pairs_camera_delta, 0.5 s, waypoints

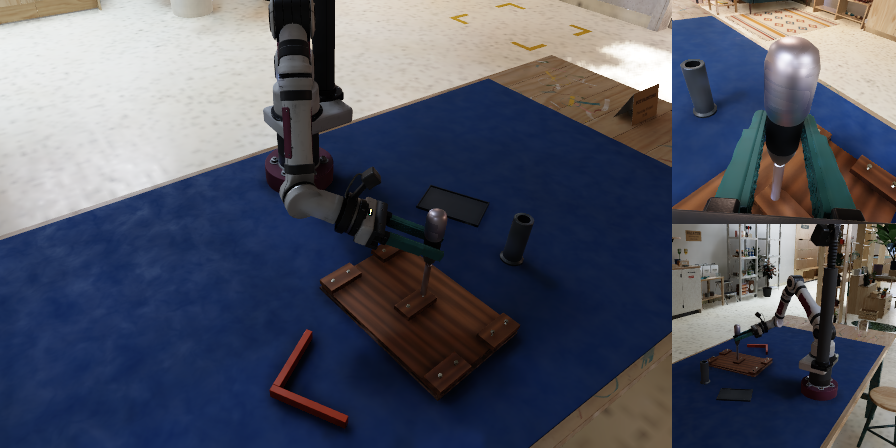R 169 38 855, 93 34 12, -14 65 -75, 29. Camera 741, 1 -76 -65

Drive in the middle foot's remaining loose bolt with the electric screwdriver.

position x=+0 y=+4 z=+5 rotation rx=-0.7 ry=-0.5 rz=+0.4 grip=-29
